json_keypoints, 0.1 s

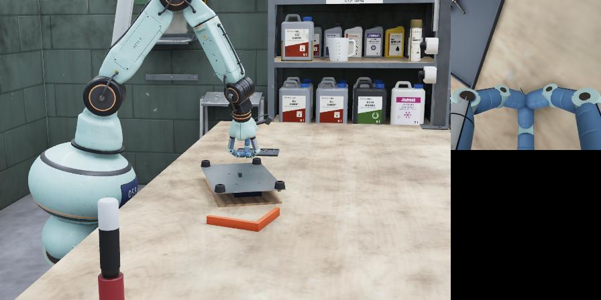R 370 189 778, 2 39 -92, -4 -92 -39, 0, tips 0 -8 133, 7 4 132, -7 4 132. Base. Camera 685 -1849 1244, -18 96 -21, 98 18 -1
{"arm": {"points": [367.6, 142.0, 888.3, 370.0, 198.1, 781.7, 369.1, 179.3, 773.8], "thumb": [0.0, -7.7, 132.5], "index": [7.3, 4.2, 132.5], "middle": [-7.3, 4.3, 132.1]}, "base": [0.0, 0.0, 0.000]}

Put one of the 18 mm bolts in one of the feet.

{"arm": {"points": [368.6, 142.1, 895.3, 371.0, 198.3, 788.8, 370.1, 179.4, 780.8], "thumb": [0.0, -3.7, 129.5], "index": [1.3, 0.2, 127.5], "middle": [-1.3, 0.3, 128.1]}, "base": [0.0, -0.1, 0.000]}
